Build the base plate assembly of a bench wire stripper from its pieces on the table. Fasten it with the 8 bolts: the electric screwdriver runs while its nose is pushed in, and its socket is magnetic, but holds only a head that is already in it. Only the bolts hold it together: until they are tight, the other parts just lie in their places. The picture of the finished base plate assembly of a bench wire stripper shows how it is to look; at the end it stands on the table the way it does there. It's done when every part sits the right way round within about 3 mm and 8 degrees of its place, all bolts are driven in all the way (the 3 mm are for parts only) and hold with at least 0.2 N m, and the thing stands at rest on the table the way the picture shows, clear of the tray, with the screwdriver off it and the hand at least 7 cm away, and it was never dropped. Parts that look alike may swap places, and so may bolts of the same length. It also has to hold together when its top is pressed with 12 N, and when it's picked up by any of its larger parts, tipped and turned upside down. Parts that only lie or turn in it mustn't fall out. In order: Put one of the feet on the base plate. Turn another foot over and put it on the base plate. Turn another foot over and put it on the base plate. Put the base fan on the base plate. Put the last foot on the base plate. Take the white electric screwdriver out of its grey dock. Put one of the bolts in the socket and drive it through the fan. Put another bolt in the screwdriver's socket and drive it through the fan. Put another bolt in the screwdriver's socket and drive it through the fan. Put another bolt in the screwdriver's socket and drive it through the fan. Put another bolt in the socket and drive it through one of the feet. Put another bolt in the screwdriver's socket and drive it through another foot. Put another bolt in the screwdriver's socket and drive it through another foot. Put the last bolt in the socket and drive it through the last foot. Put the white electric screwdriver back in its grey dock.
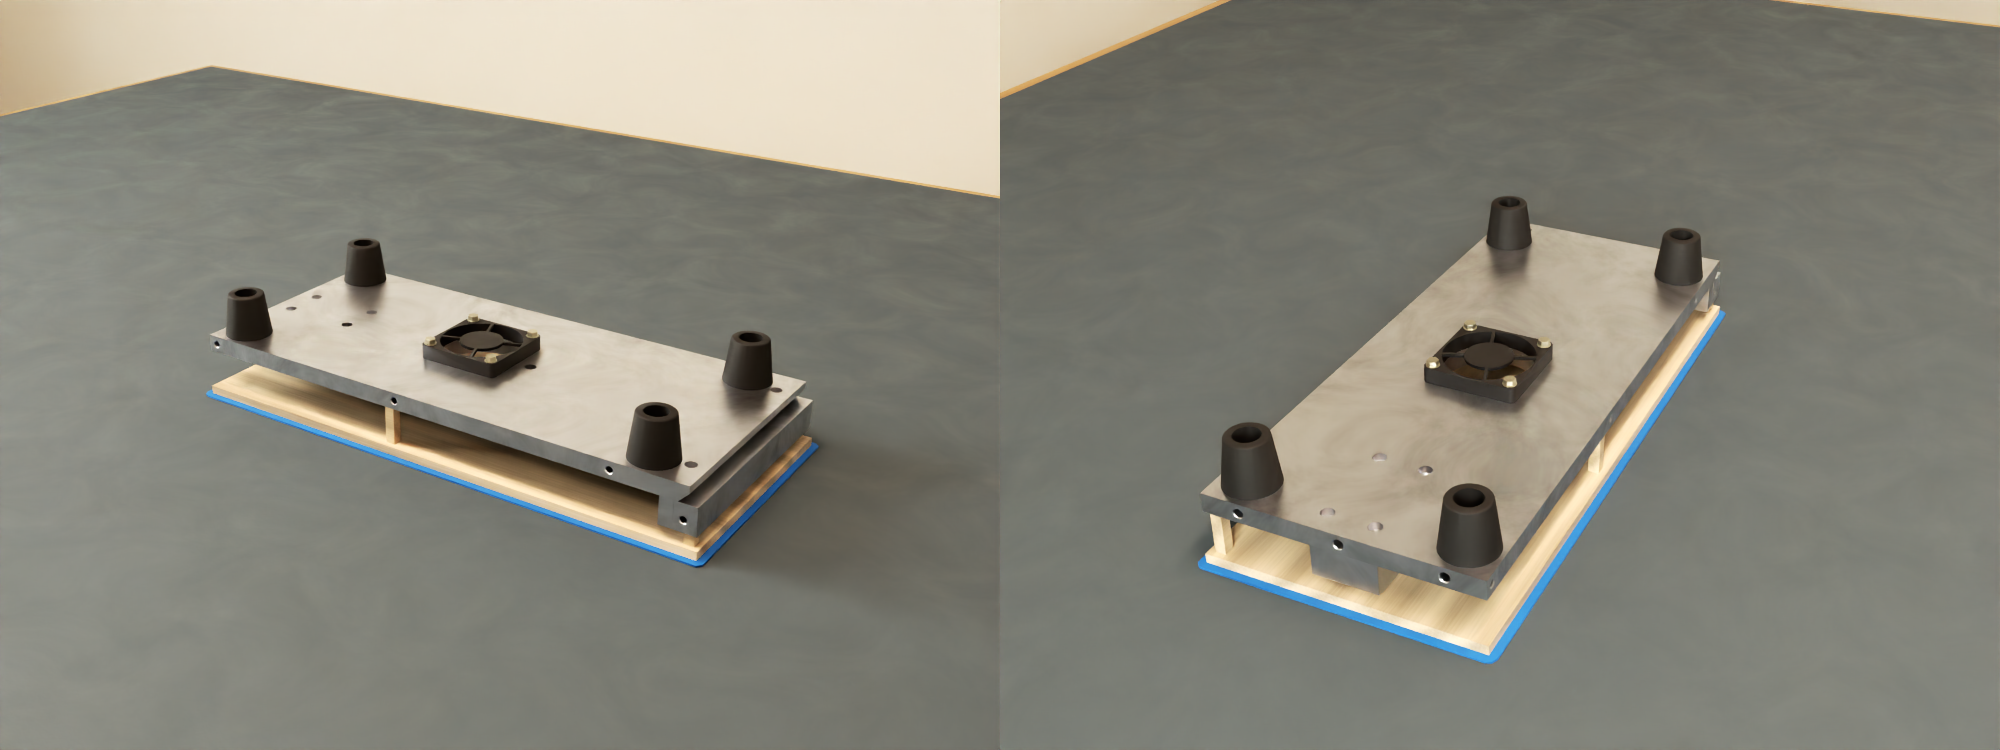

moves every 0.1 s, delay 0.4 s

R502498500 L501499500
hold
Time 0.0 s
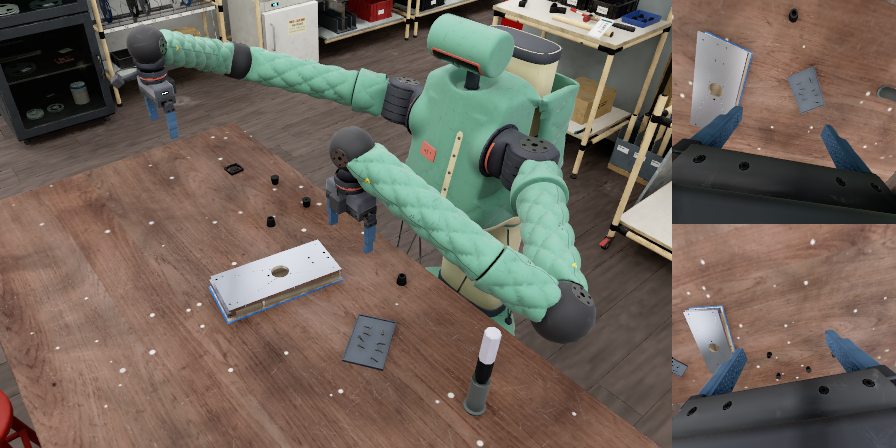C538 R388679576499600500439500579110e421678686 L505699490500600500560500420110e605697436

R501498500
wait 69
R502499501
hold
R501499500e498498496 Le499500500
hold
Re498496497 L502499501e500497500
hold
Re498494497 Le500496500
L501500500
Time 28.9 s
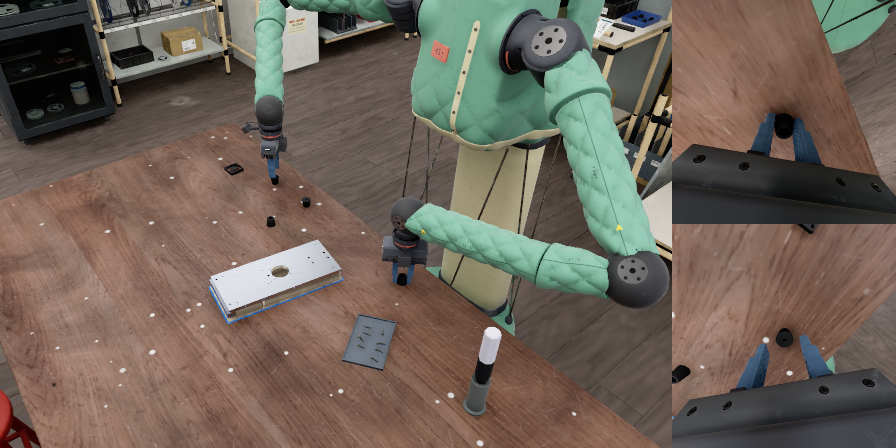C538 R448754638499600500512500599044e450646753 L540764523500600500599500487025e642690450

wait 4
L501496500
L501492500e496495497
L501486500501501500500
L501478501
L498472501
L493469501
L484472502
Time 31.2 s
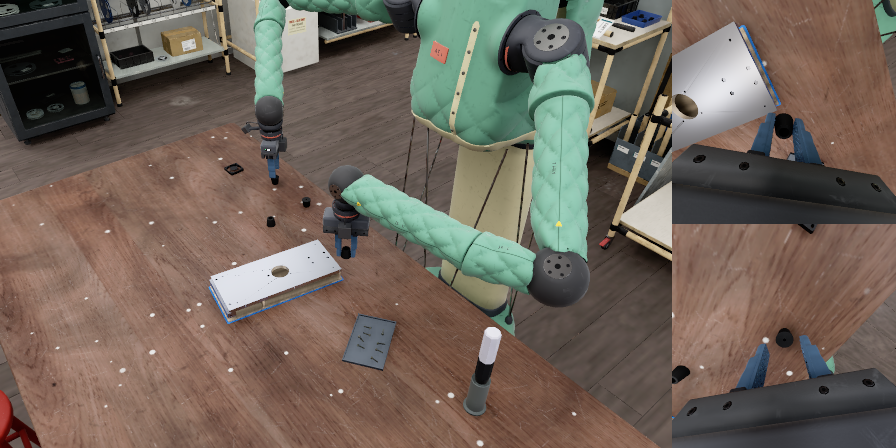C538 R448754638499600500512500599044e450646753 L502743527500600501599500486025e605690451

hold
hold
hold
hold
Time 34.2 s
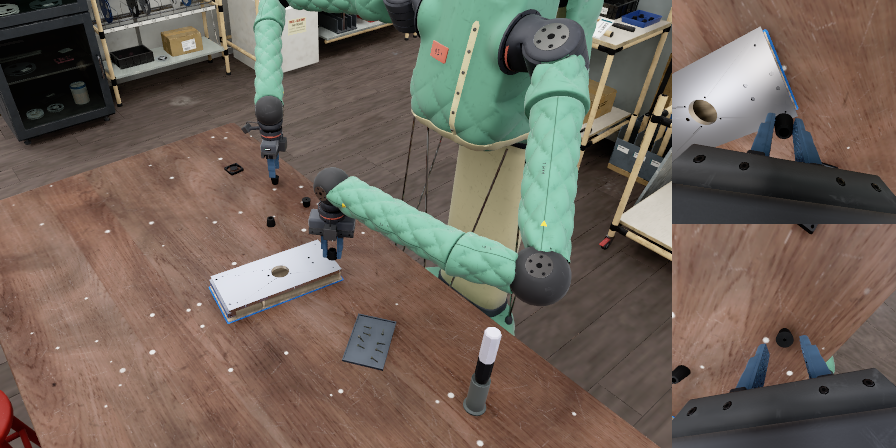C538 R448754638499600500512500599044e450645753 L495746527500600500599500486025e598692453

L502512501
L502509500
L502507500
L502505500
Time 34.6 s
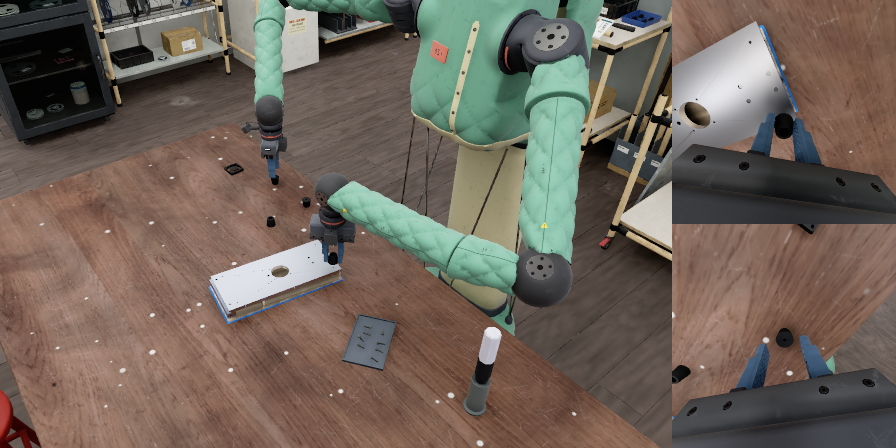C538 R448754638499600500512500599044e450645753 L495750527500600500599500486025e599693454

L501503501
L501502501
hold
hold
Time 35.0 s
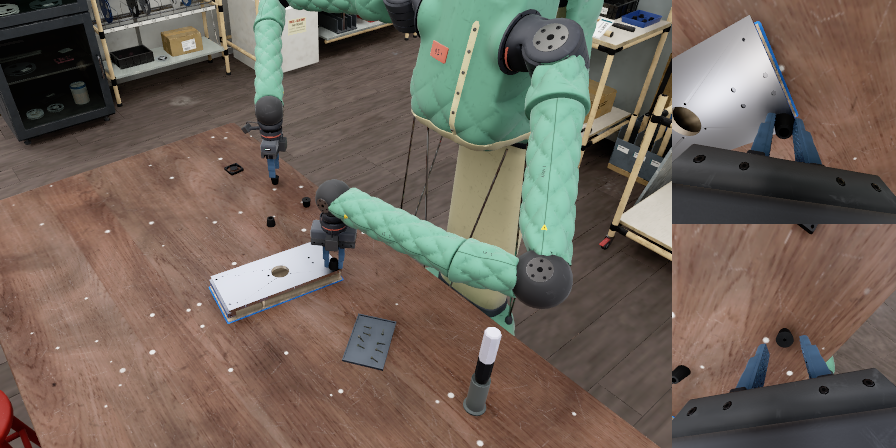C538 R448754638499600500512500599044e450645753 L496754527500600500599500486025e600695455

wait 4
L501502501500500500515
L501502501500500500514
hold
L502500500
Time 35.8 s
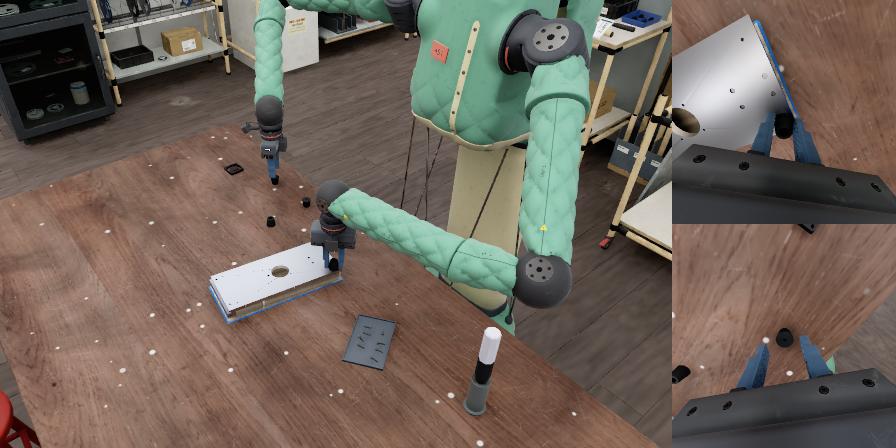C538 R448754638499600500512500599044e450645753 L496755527500600500599500486025e599695455

hold
hold
hold
hold
hold
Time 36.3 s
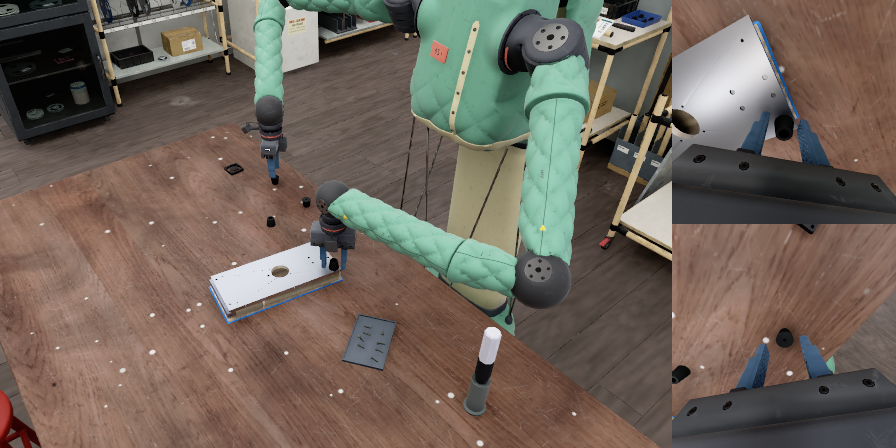C538 R448754638499600500512500599044e450645753 L496755528500600500599500486039e599696455

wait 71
R501501500 L501498500500499500500
R501504500500501500500 L501494499
R501510500 L501487499
R501515500 L502480500e495491496
R501515500 L502477501
R501510500 L501476500
R501504500 L501482500
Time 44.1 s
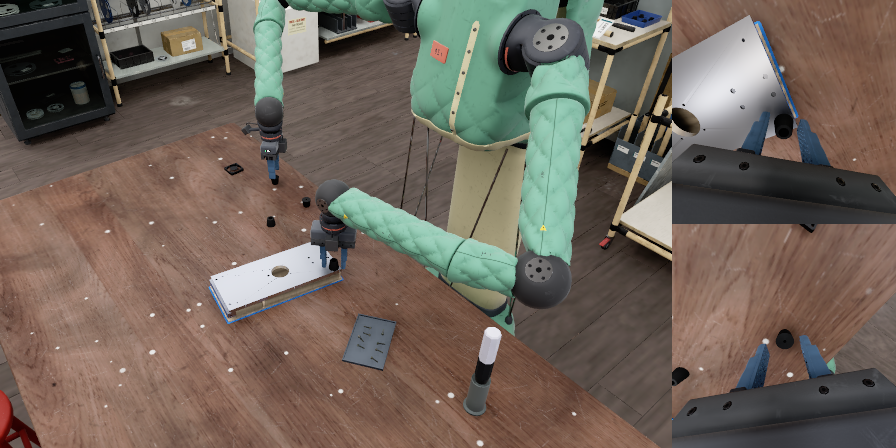C538 R448756638499600500513500599044e450646753 L496754527500600500599500487039e599696455

L501487500
R502499500 L501493500
hold
hold
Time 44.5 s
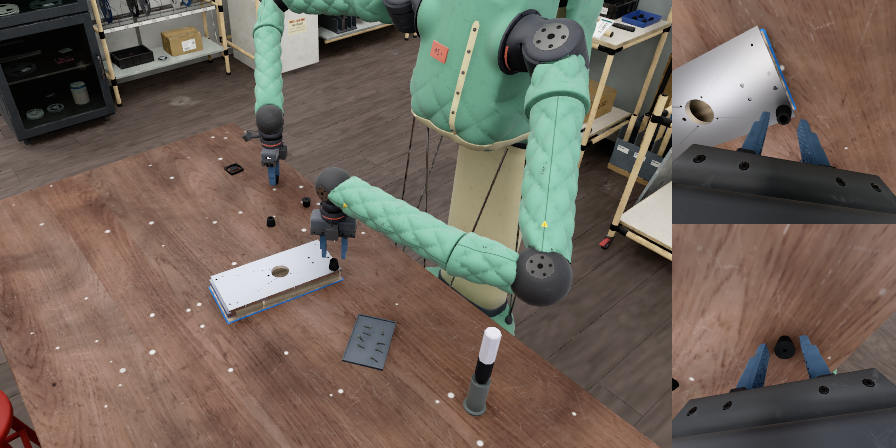C538 R448762638499600500513500599044e449648751 L496745527500600500599500487039e598692454

R501498500500500500495
hold
hold
R501499500500500501495
hold
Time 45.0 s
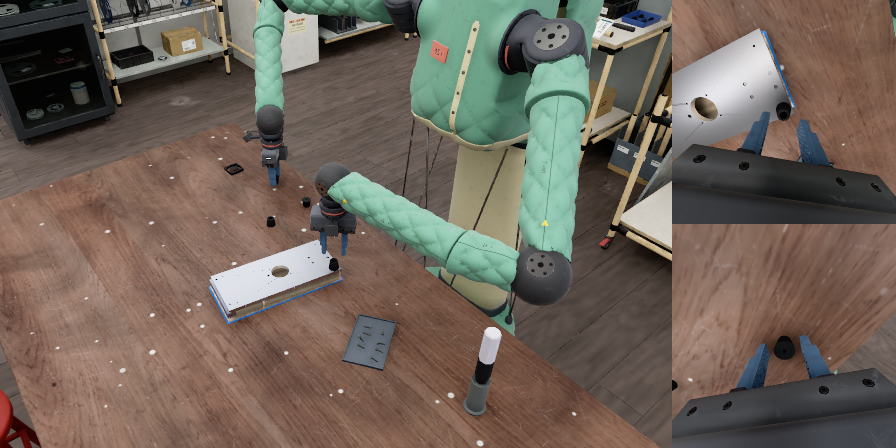C538 R448762638499600500513500599044e449649751 L496743527500600500599500487039e598691453

R501499500501500500495
R501498500
R501498500500500500495
hold
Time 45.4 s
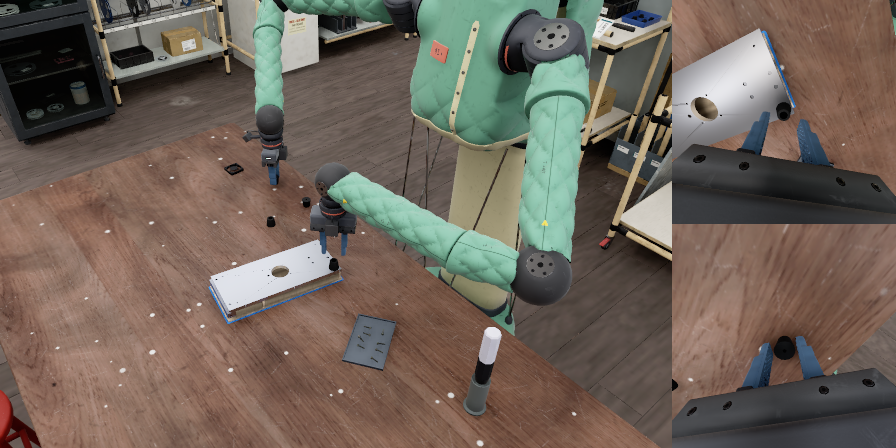C538 R448762638499600500513500599034e449649751 L496743527500600500599500487039e598691453

R501499500500500500495
hold
R501499500500500500495
hold
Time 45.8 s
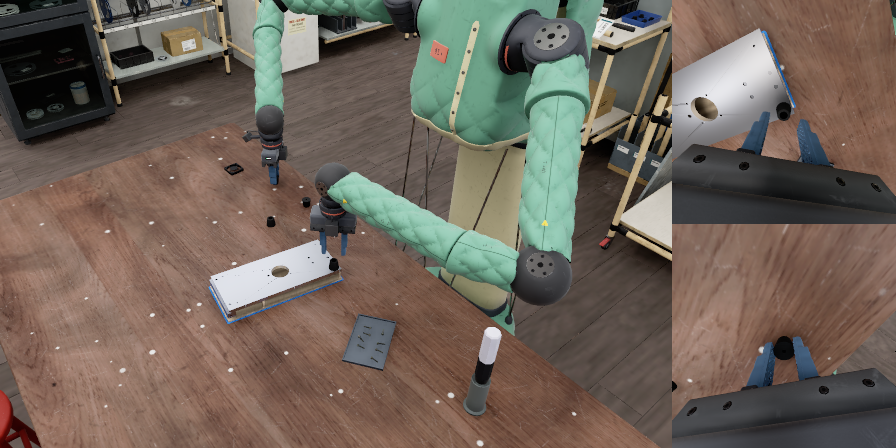C538 R448762638499600501513499599026e448649751 L496743527500600500599500487039e598691453

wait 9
R501498500 L501498499501500500505
R501495500 L499497499502501502500
R501491500 L496495499505503505500
R502483498499500500500 L491492499510507509500
R502476495498500500500 L487489498514510512500
R504474487496502497500 L484484497517512517500e526500495
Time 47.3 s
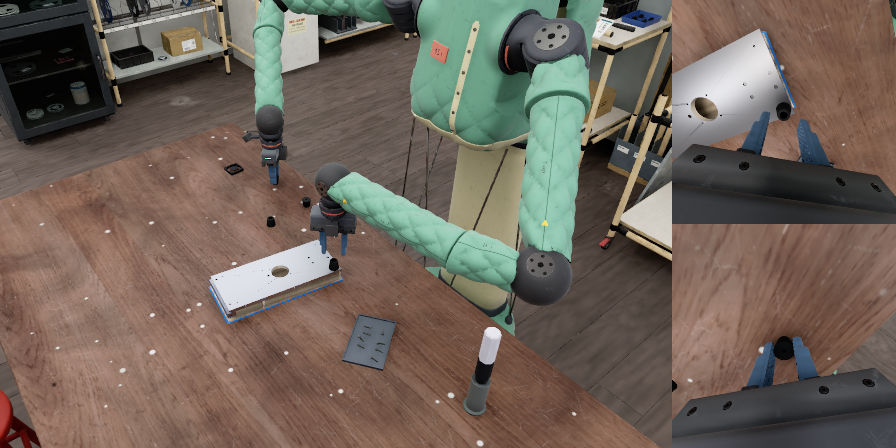C538 R448762638499600501513499599026e449649751 L496743527500600500599500487039e598691453

R505474477493505494500 L481480497520513521500
R506477464489507490500 L481479496521513523500
R507481453486509487500 L481479496521513525500
R506482446485510485500 L480478495520513527500
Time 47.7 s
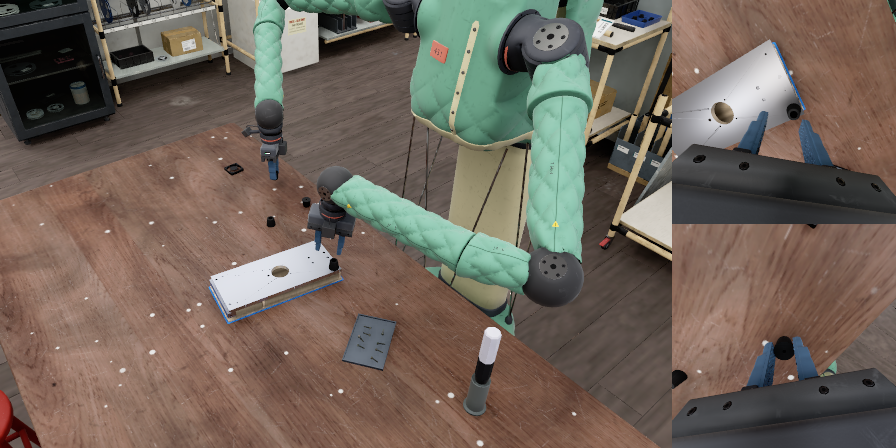C538 R448756638499600499513501599026e450646752 L492740527489598514597513479044e604691452

R506481444484511484500e484509477 L479478494518512528500
R508480443484511483500 L480476494518510529500
R509480443485510483500 L482475495517508530500
R511479442485509482500 L483474494517506531500
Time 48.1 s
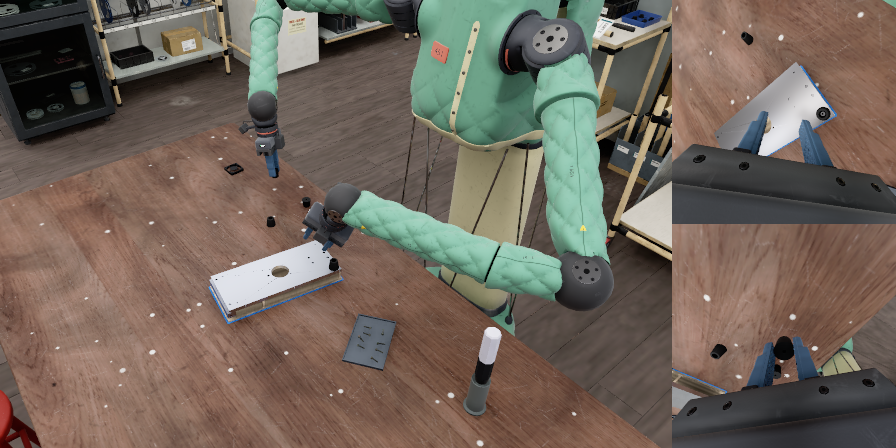C538 R450746623512598484524513596026e448647750 L483731526465582546581551470044e618693451

R510478444486509482500 L484476494516505530500
R510477445486509481500 L486478494514503528500
R510477446487508480500 L488481495512502524500
R508478446487507480500 L492486496509501517500
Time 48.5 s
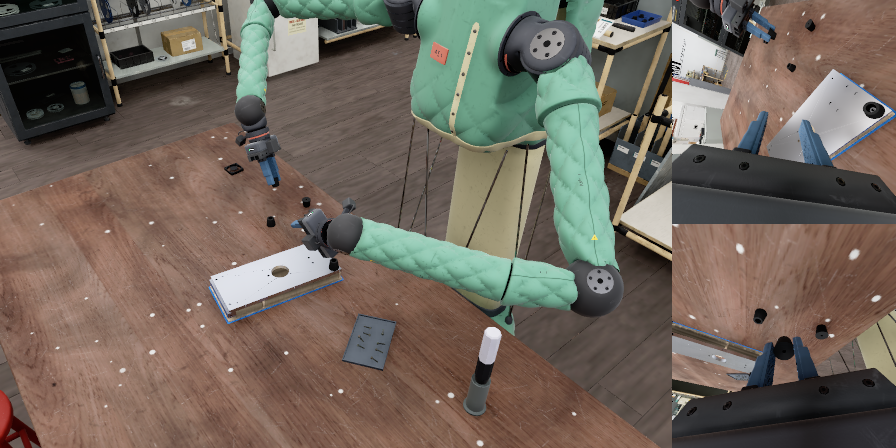C538 R453738599531587461543524587026e442651741 L474721523447548570548585477044e627703456

R507479446487507479500e493532466 L495490497506500511500e490519522
R506478448488506479500 L499493499503500506500
R506475446488505478500
R506476446488505479500
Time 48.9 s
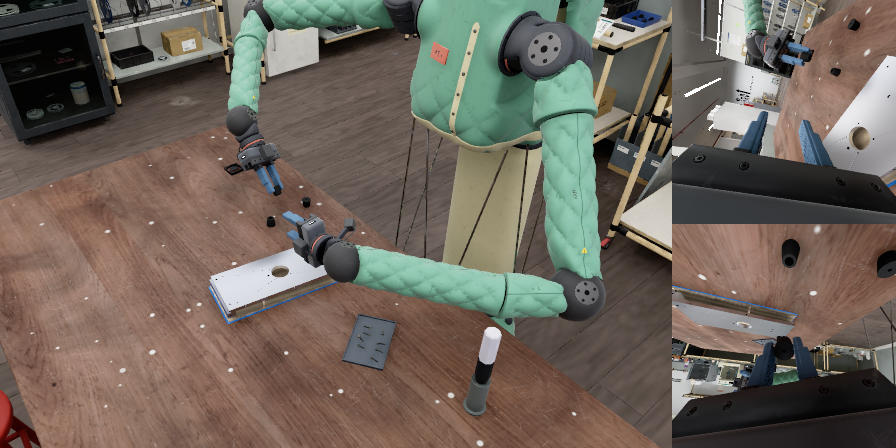C538 R456729575546566441560525576026e437659730 L468712521440511579510599494044e627721471

R506477446488504479500
R507479451489503480500
R507481459491502482500e508541461 L501499500
R506486470493501487500
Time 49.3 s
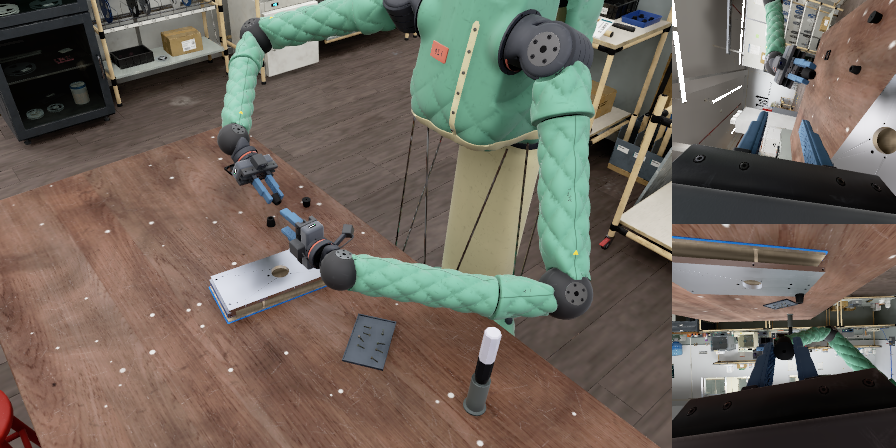C538 R458720552557538428573516566026e435673716 L466710520439500579499600500044e625726476

R503491481496500492500
R502495491498500496500
hold
hold
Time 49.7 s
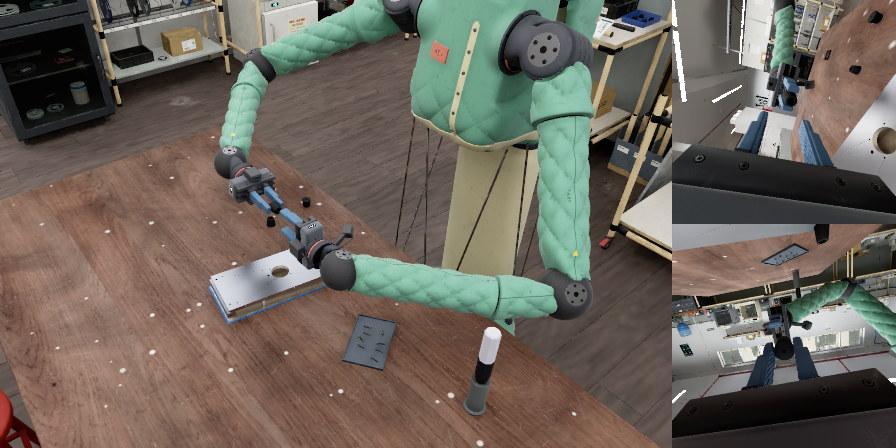C538 R460711532561509421579503562026e437691701 L466710520439500579499600500044e625726476

hold
hold
hold
hold
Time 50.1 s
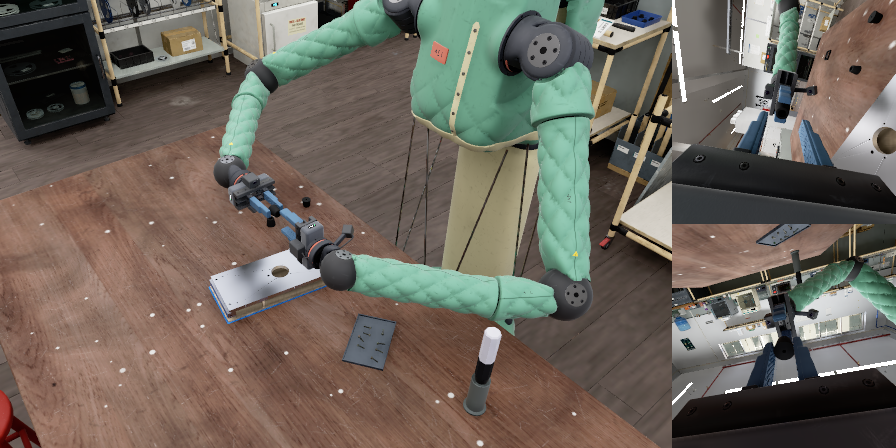C538 R461709527562502421579500562026e439696696 L466710520439500579499600500044e625726476

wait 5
L499498502
L497497505500499500500
L495497509
L493497513
L491497514
L490497513
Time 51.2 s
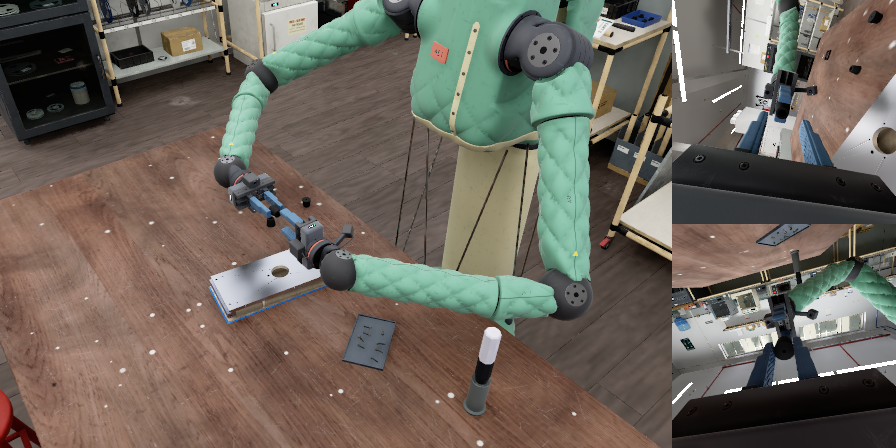C538 R461709527562502421579500562026e439696696 L466710520439500579499600500044e625727476

L491497511
L494498510
L497499507
L499499505
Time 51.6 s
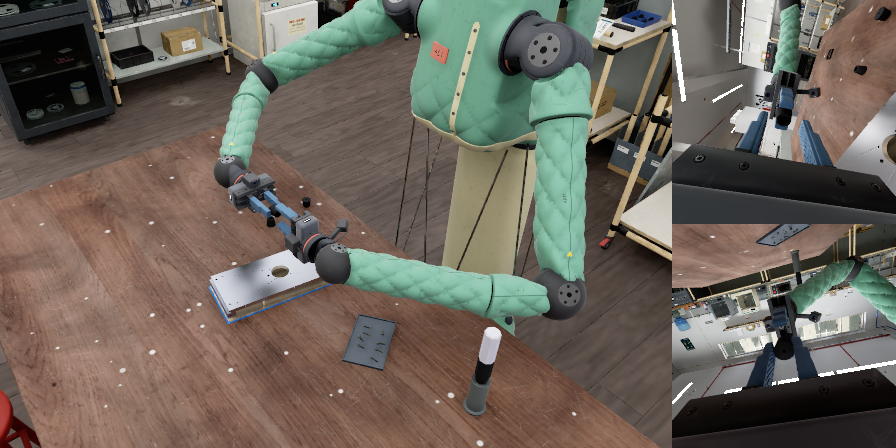C538 R461709527562502421579500562026e439696696 L462709525439500579499600500044e622727477

L500498502
hold
L501498500500500500495
L501499500
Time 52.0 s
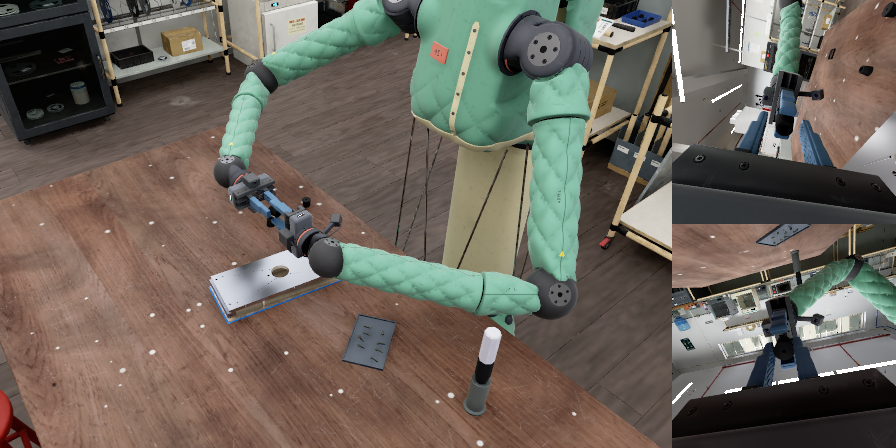C538 R461709527562502421579500562026e439696696 L459709529439500579500600500044e618728479

hold
L502499500500500500495
Le496498499
L501498500500500500495
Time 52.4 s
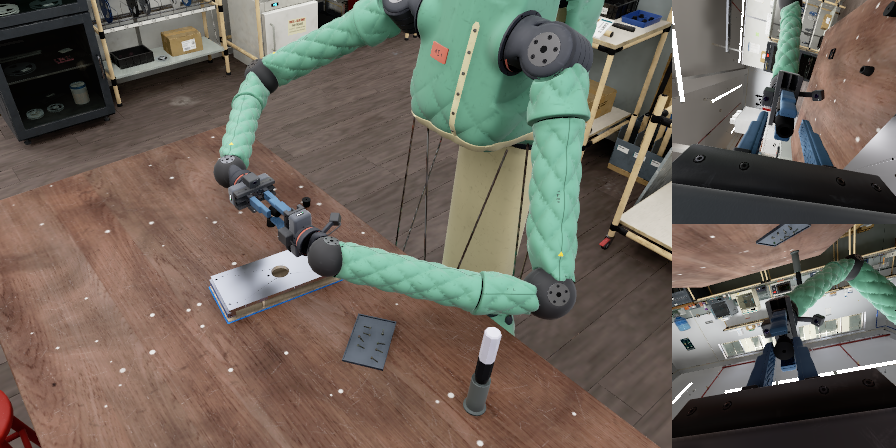C538 R461709527562502421579500562026e439696696 L459709529439500579500600500044e618728479

hold
L501499500500500501495
hold
L502498500500500500495
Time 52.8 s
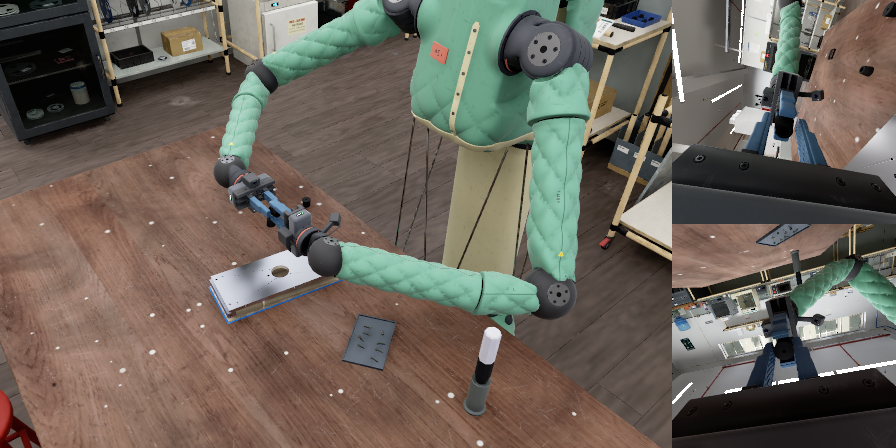C538 R461709527562502421579500562026e439696696 L459709529439500579500600500034e618728478

hold
R501499500 L501498500500500500495
hold
hold
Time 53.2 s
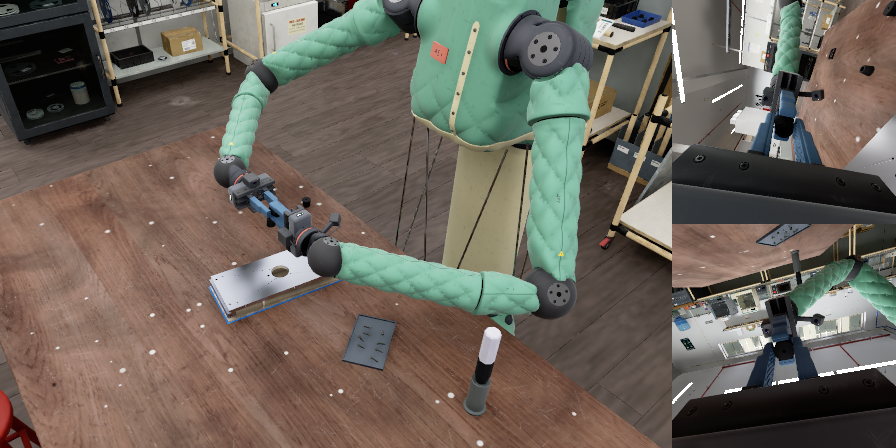C538 R461709527562502421579500562026e439696696 L459709529439500579499600500026e618728478

hold
hold
hold
hold
hold
R501499500500500500518
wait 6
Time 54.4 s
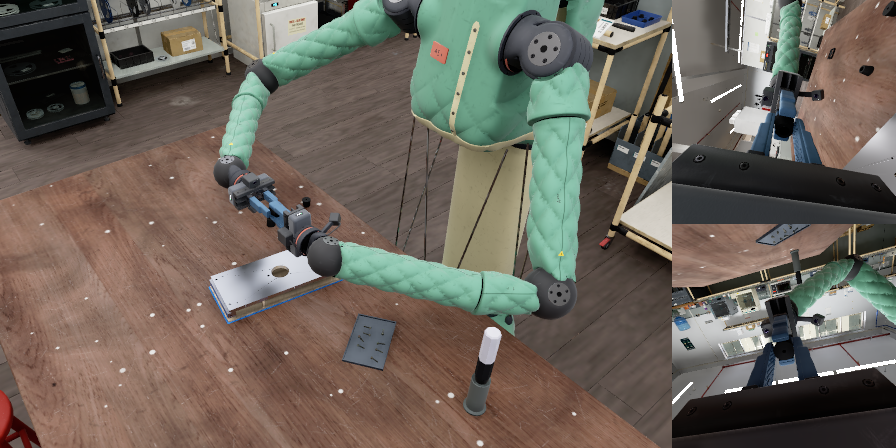C538 R461709527562501421579500562026e439697696 L459709529439500579500600499026e618728478

L502499500
hold
hold
hold
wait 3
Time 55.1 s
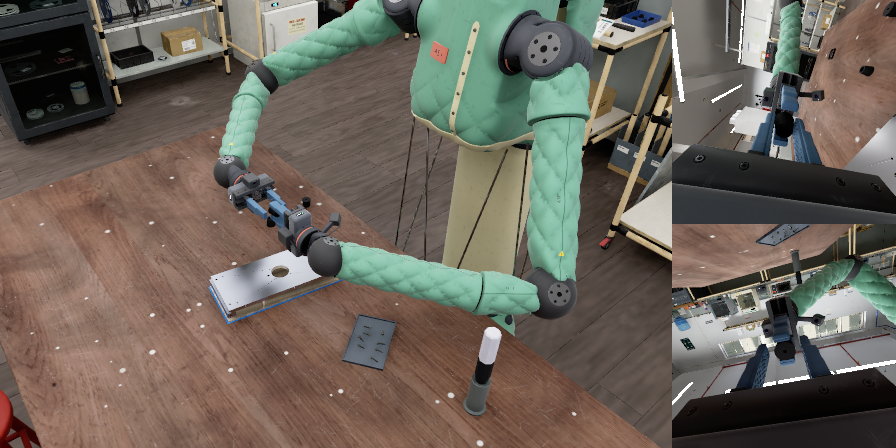C538 R461709527562501421579500562044e439696696 L459709529439500579500600500026e618728478

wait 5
R500499503 L502498499
R497499506500501500500 L504498496
R491499512 L507498493
R487499518 L508500490499500499500
R485501524501500502500 L505504488497500494500
R487504528503500503500 L501508486495500487500
R492508533508500506500 L494515484492499479500
R500514537513500510500e490462526 L488520483489497473500
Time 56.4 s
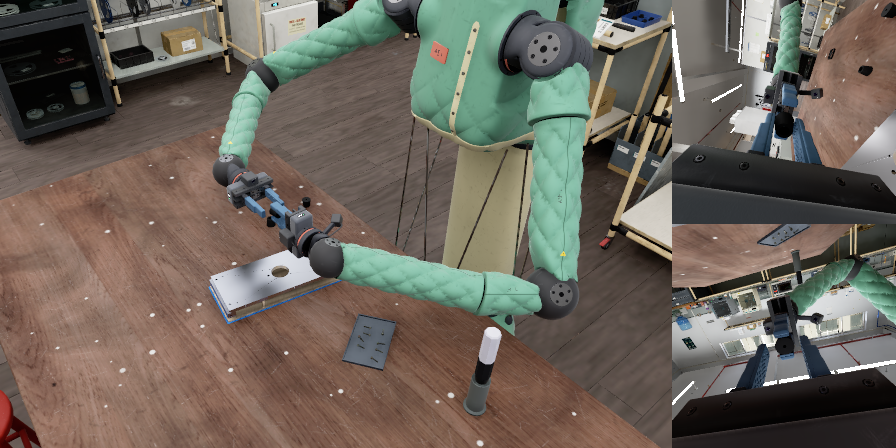C538 R458709529561501421579500561044e440696698 L460709528439500579500600500026e619727478

R509519539518499514500 L484520483488495470500
R516522541522499517500 L483520483487493469500
R519524542524500518500 L483521482485491469500
R519526543525500519500 L483521480484489468500
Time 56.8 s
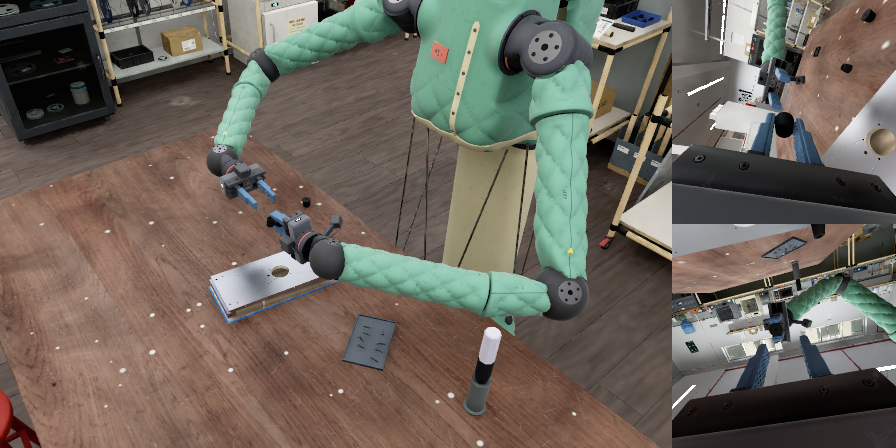C538 R453711541560509421579500561044e439690709 L460713522440517578518598493026e618718468

R517527544525499519500 L484521480484487470500e449460491
R516528547526499520500 L484521480483485470500
R515527549526500520500 L484521478481484472500
R515527549526500520500 L485521478480483473500
